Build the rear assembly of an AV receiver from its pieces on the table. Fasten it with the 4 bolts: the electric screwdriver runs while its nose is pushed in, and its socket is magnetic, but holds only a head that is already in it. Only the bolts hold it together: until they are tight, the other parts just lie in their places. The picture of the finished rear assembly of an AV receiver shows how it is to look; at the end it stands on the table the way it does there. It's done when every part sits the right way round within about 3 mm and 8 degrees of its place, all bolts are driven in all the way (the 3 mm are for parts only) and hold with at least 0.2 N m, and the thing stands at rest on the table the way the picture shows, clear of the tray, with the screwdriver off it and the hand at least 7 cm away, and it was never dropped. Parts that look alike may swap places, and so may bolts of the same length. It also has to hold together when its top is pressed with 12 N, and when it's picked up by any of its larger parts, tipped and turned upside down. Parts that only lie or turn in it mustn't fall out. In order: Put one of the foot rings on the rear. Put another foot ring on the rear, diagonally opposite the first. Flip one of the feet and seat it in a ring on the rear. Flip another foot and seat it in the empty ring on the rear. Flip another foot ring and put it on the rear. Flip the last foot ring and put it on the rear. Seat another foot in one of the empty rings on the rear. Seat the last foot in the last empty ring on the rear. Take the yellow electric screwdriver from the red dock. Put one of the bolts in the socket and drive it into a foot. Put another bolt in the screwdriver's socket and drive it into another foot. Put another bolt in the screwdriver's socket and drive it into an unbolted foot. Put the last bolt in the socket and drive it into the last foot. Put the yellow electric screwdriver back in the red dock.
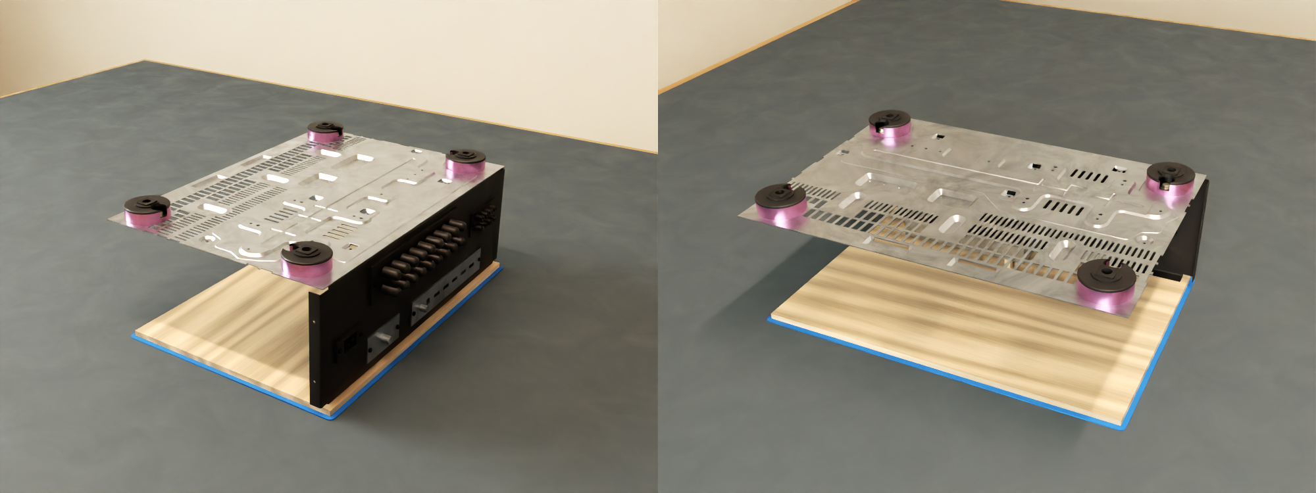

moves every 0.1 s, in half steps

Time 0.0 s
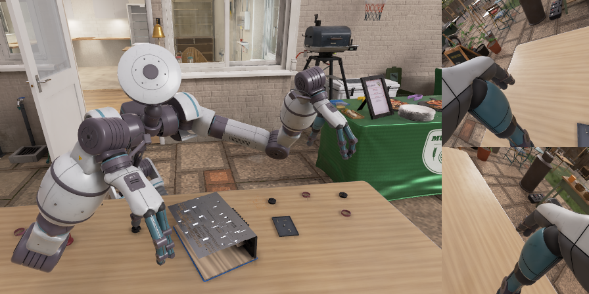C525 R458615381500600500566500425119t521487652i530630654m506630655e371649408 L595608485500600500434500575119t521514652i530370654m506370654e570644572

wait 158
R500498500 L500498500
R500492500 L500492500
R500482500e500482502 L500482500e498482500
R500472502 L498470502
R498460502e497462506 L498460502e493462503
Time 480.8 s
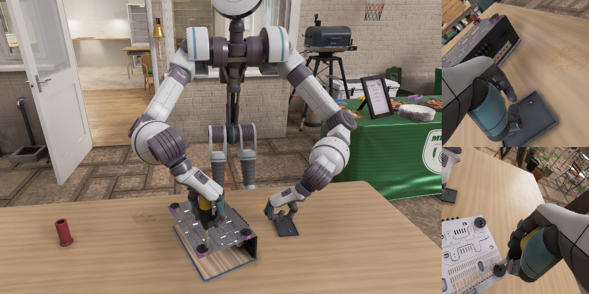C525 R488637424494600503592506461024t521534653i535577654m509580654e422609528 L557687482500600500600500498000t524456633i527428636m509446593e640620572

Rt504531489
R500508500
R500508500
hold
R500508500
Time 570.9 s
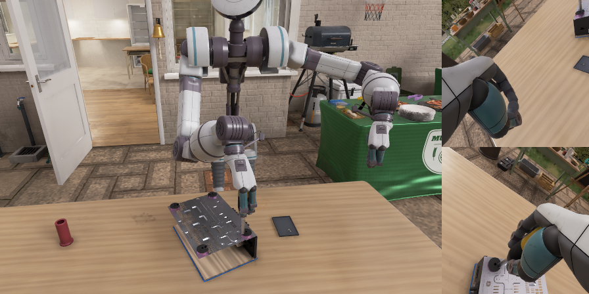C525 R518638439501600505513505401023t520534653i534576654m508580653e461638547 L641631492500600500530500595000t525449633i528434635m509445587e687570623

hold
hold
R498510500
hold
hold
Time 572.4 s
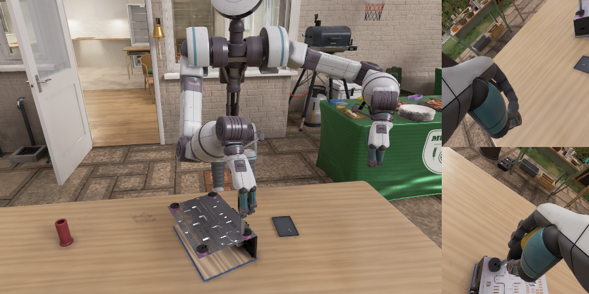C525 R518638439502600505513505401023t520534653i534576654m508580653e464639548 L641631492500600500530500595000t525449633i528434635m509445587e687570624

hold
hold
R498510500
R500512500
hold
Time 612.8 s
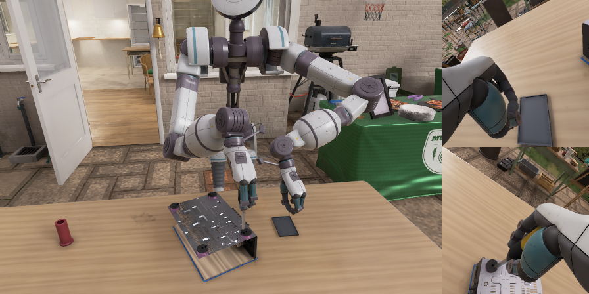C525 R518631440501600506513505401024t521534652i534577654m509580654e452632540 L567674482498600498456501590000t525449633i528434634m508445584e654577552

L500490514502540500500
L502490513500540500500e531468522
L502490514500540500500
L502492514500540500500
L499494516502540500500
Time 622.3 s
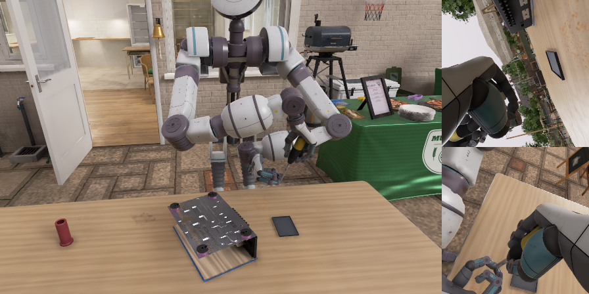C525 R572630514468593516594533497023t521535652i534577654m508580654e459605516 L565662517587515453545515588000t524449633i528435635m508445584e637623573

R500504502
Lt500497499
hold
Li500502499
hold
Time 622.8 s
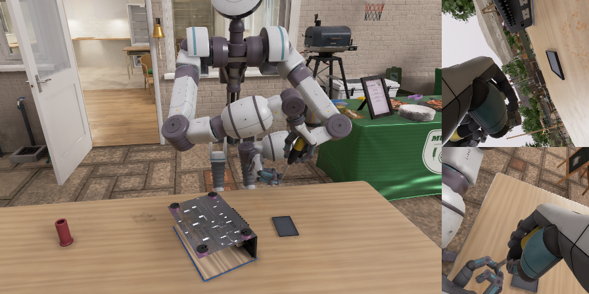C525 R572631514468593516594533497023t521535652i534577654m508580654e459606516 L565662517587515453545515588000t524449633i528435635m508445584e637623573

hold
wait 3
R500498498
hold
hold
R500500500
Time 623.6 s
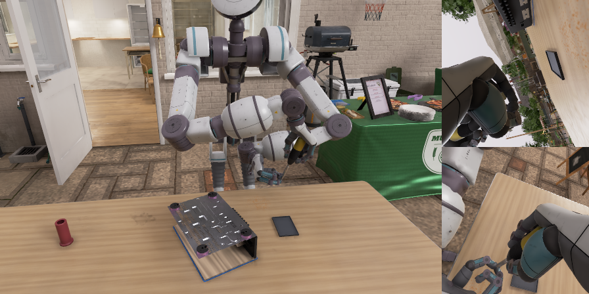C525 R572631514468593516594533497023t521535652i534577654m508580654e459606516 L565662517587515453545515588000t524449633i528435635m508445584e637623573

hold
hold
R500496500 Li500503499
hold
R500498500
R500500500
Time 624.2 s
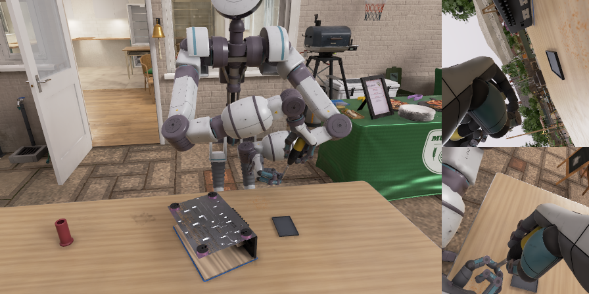C525 R572631514468593516594533497023t521535652i534577654m508580654e459606516 L565662517587515453545515588000t524449633i528435635m508445584e637623573

hold
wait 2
R500498500
R500500500
hold
hold
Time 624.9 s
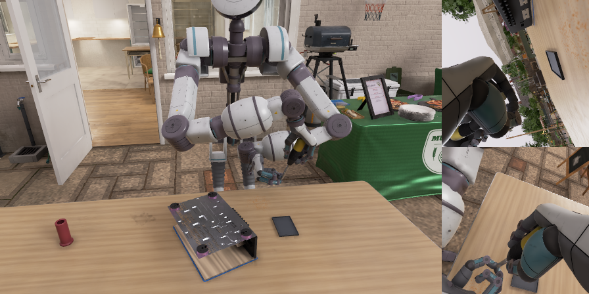C525 R572632514468593516594533497023t521535652i534577654m508580654e459606517 L565662517587515453545515588000t524449633i528435635m508445584e637623573

Li501503498
hold
R498498502
hold
R497500504i497488496
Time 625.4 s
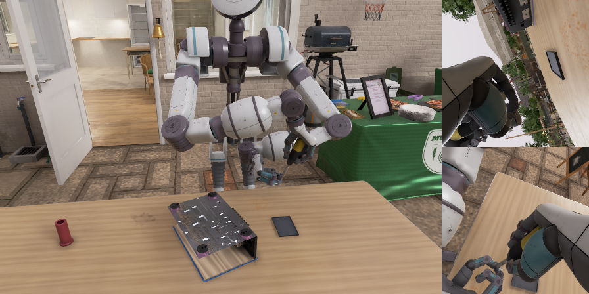C525 R572632514468593516594533497023t521535652i534577654m508580654e458606517 L565662517587515453545515588000t524449633i528435635m508445584e637623573

R493498507497500495500
R486496508495498491500
R487496506498490489500 L500498500
R491500505502480490500
R495500503503474492500
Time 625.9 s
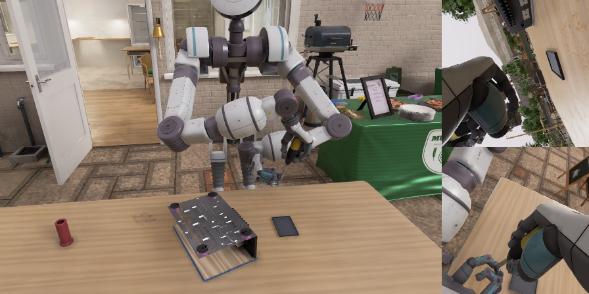C525 R570631515473596512596526506023t521535652i534577654m508580654e454608518 L565662517587515453545515588000t524449633i528435635m508445584e637623573

R496500501505472493500
R496500501507462493500
R498500502509462495500
R500500502500498500500
R500500500491544505500
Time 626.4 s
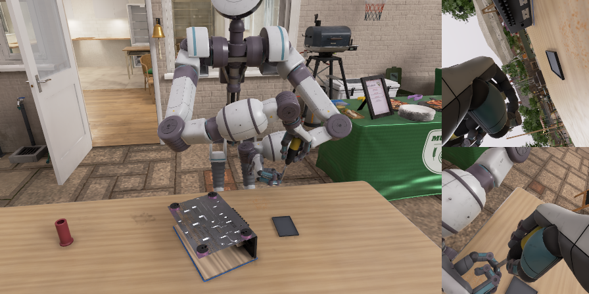C525 R570631515474596511594522526023t521535652i534577654m508580654e455607518 L565662517587515453545515588000t524449633i528435635m508445584e637623573

R500498502484572507500
R498498502484580507500
R500498500484580507500
R502500500482580509500 Lt501497499
R502500500482580509500
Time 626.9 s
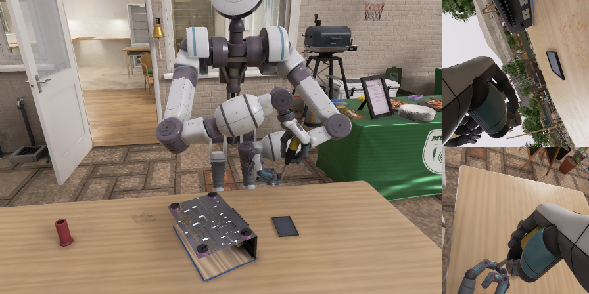C525 R569631515476596515588528461023t521535652i534577654m508580654e452610520 L565662517587514453545515588000t524449633i528435635m508445584e637623573

R500498502483576507500
R498498502485562503500
R494496501488548500500
R493498503488538498500
R493498505488534498500
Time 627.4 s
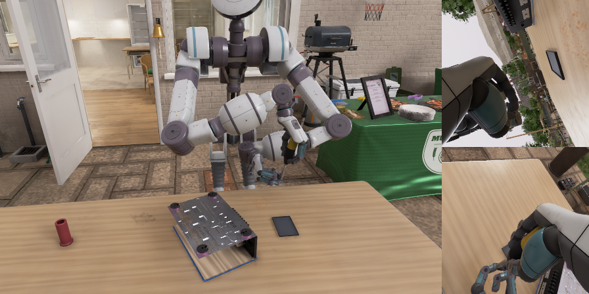C525 R569631515481597515557523421023t521535652i534577654m508580654e457614522 L565662517587515453545515588000t525449633i528435635m508445584e637623573

R493500505490530496500
R491498505491528494500
R491500505491526494500
R489500506491524492500
R486500508492522490500
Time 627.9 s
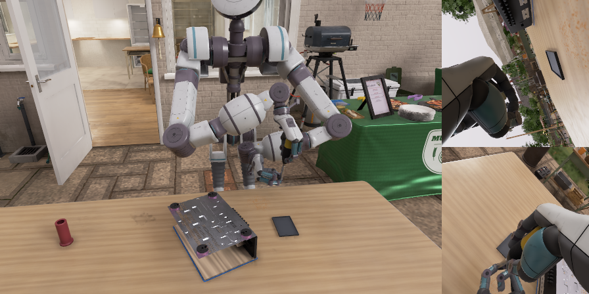C525 R567631516490599511535514407023t521535652i534577654m508580654e457618525 L565662517587515453545515588000t525449633i528435635m508445584e638623573

R484500507492520488500
R486500510492518488500
R486500510492512488500
R488502508494494491500
R491502503497474493500
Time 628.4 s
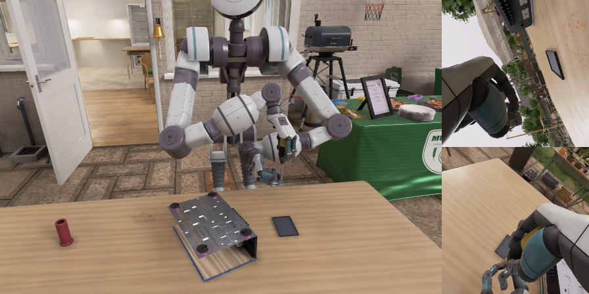C525 R564631518500600505530505405023t521535652i534577654m508580654e452622529 L565662517587514453545515588000t525449633i528435635m508445584e638623573

R493502503497462495500
R495500503497458495500
R497500504498444498500t502532488
R500500502498430500500
R500500502498420500500
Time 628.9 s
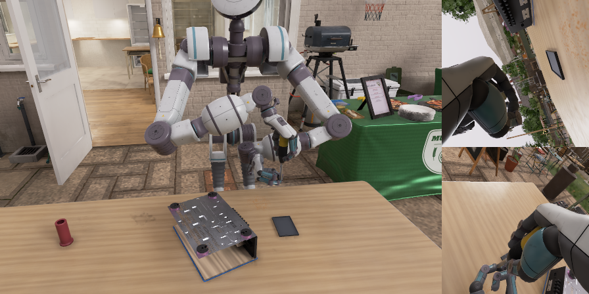C525 R563631519499600502571502429023t521535652i534577654m508580654e438616528 L565662517587514453545515588000t525449634i528435635m508445584e637623573

R500500500500424500500
R498498498502450498500m500483492 Li501504497
R500498500502478498500 Lt500496498i501505497m500500498
Lm500500497
Lt499495498i500506496
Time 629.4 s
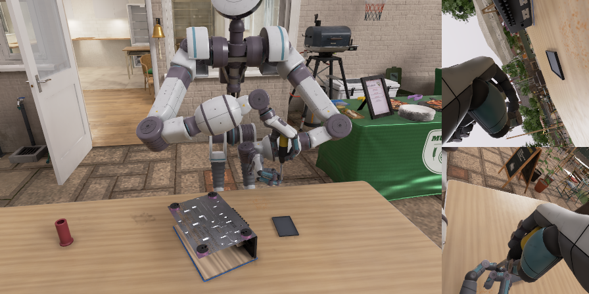C525 R563631519498600502588502453023t520534652i534577654m508580653e431610525 L565662517587515453545515588000t525450634i529435635m508445582e637623573

R500498500 Lm500499497
Lt500495498
Re553624591 Lm500499498
Rm500483493
Lt500497499i501504497
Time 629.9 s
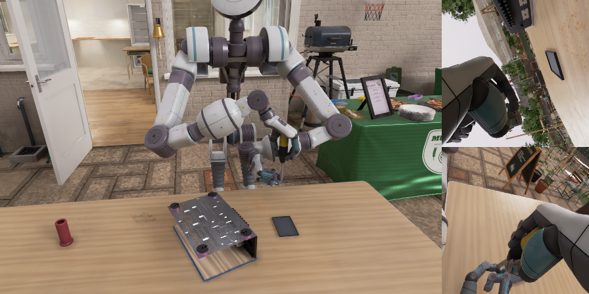C525 R563631518499600503588502453023t520534652i534577654m508580653e436622534 L565662517587515453545515588000t525449633i528435635m509444579e637623573

Lt500498499m500501501
Li501503498
Lm500501502
Li500502498m500500502
Lm500500503
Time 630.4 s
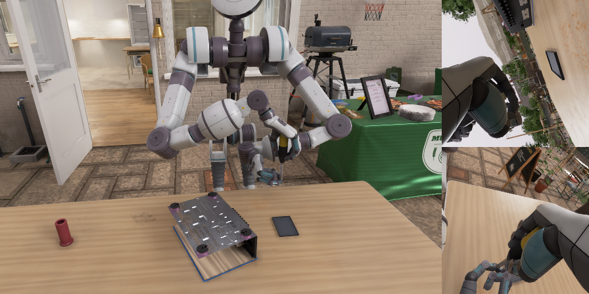C525 R563631518499600503588502453023t520534652i534577654m508580653e438626537 L565662517587514453545515588000t525449633i528434635m509445581e637623573

Li500502499m500500503
Lt499498499
Lm500500502
R500496500 Lm500500502
R500490500 Lt499498499
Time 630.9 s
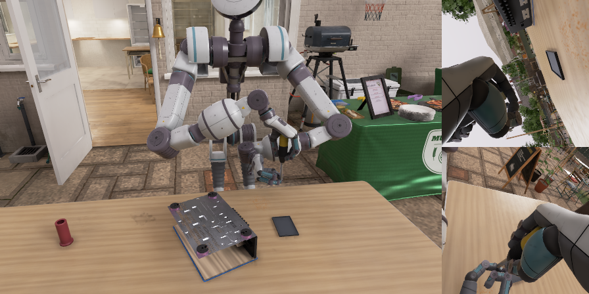C525 R563630518499600503588502453023t520534652i534577654m508580653e438626537 L565662517587514453545515588000t524450634i528434635m509445585e637623573

R500484500
R500480500 Lm500500501
R500474500
R500470500
R500470500
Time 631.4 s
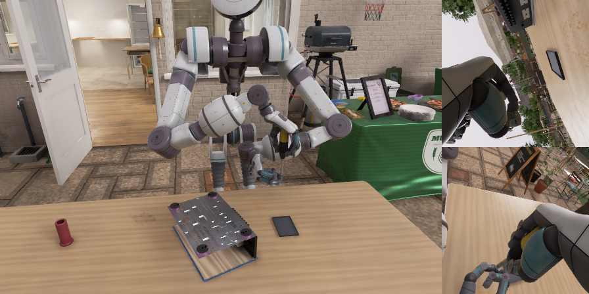C525 R563625519499600503588502453023t520534652i534577654m508580653e440624535 L565662517587515453545515588000t524449633i528435635m509445586e637623573

R500478500 L500502500
R500488500
hold
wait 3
Lt501498499
Lt501497499i501503498
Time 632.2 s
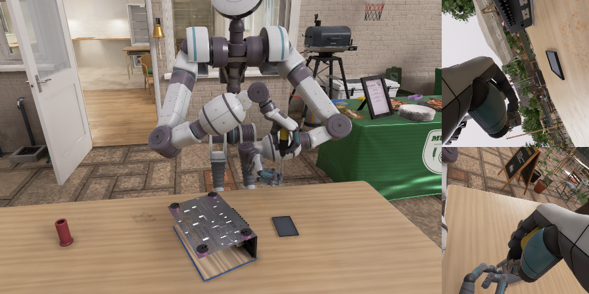C525 R563623519499600503588502453023t520534652i534577654m508580653e441623533 L565662517587515453545515588000t524449633i528435635m509445586e637623573

Lm500500499
hold
Li500504498
Lm500500499
hold
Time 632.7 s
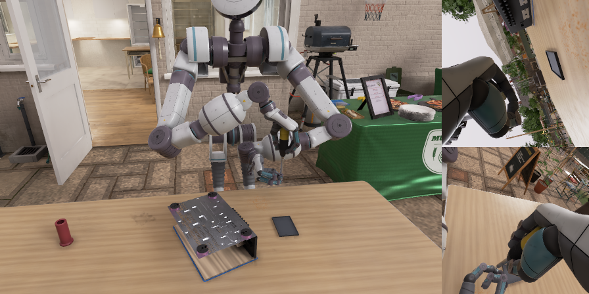C525 R563623518499600503588502453023t520534652i534577654m508580653e441623533 L565662517587515453545515588000t524449633i528435635m509445585e637623573

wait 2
R500496500
R500486500502498500500
R502474498504494503500
R511454494507488507500
R520440489510482512500
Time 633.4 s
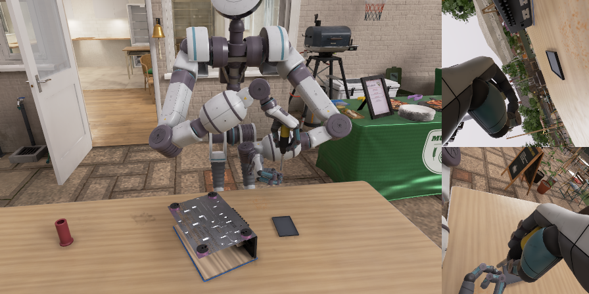C525 R564619518496600505590505457023t520534652i534577654m508580653e443620530 L565662517587515453545515588000t524449634i528435635m509445584e637623573

R531434487512476514500
R533444484514472515500
R540476481515472517500
R542512481513472519500e552452460
R537552486511472518500e532456467
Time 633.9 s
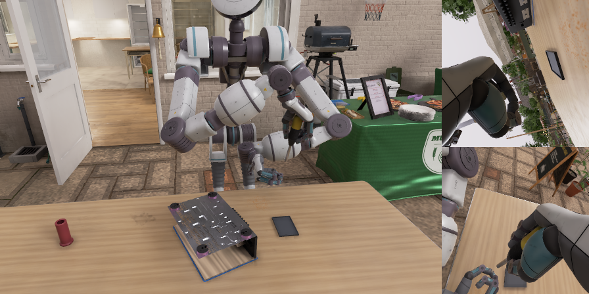C525 R572611515481597514595522480023t520534652i534577654m508580653e459608518 L565662517587515453545515588000t524449634i528435635m509445584e637623573

R527570486509474516500e515458472
R518574491508480514500e506468479
R512560492506486509500
R505540497503492505500
R502524500502496500500
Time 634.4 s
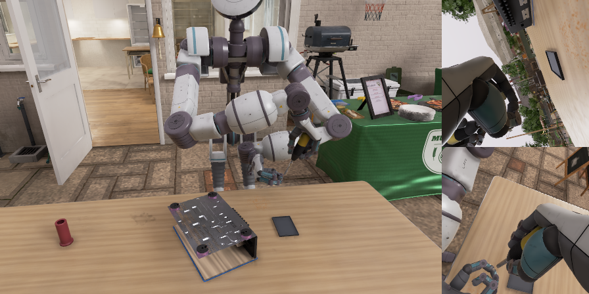C525 R576626512467593516594534497023t520534652i534577654m508580654e462602513 L565662517587515453545515588000t524449634i528435635m509445584e637623573

R500510502
R500506502
R500502500
hold
hold
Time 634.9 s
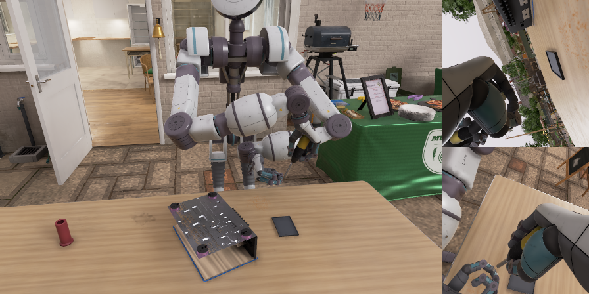C525 R576628512467593516594533498023t520534652i534577654m508580653e462603514 L565662517587515453545515588000t524449634i528435635m509445584e638623573

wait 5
Rm500483492
R498500502
R493502503
R489504504
R487504506
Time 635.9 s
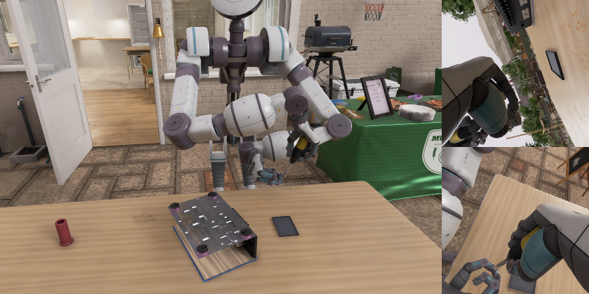C525 R574629513468593516594533498023t520534652i534577654m508580653e461603515 L565662517587515453545515588000t524449634i528435635m509445584e638623573

R487506506
R491508505
R495508503
R500504502
R500502500 L500498500
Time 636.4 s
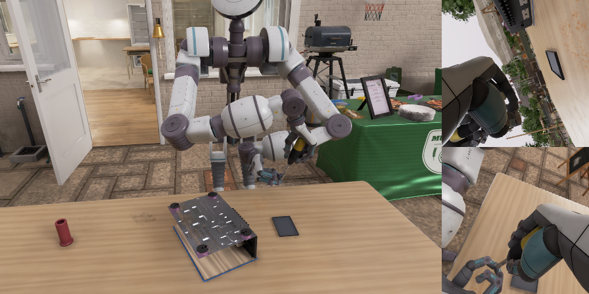C525 R573631514468593516594533498023t520534652i534577654m508580653e459604515 L565662517587515453545515588000t524449634i528435635m509445584e638623573

hold
hold
hold
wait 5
R502498500
hold
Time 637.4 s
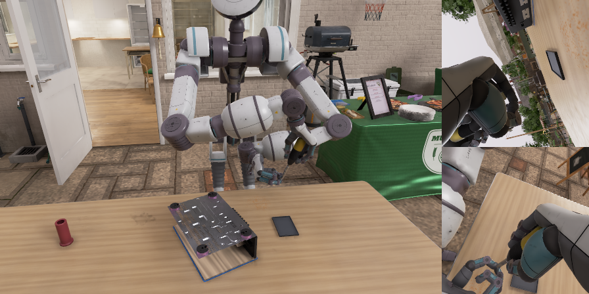C525 R573631514467593516594533498023t520534652i534577654m508580653e459605515 L565662517587515453545515588000t524449634i528435635m509445584e638623573

hold
R500500500
hold
hold
hold
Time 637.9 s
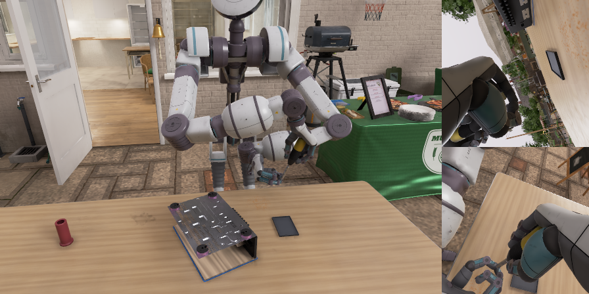C525 R573631514467593516594533498023t520534652i534577654m508580653e459605515 L565662517587515453545515588000t524449634i528435635m509445584e638623573

R500498500i498489496
hold
hold
Rt502532489
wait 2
R500500502
R498500502
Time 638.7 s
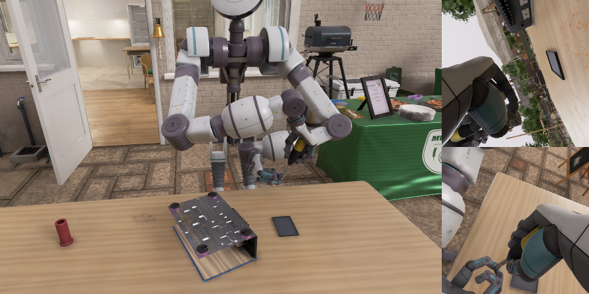C525 R573631514467593516594533498023t520534653i534576654m509580653e459605515 L565662517587515453545515588000t524449634i528435635m509445584e638623573

hold
R498498502
R493496507497500495500
R486496508496498489500
R484498507498490487500
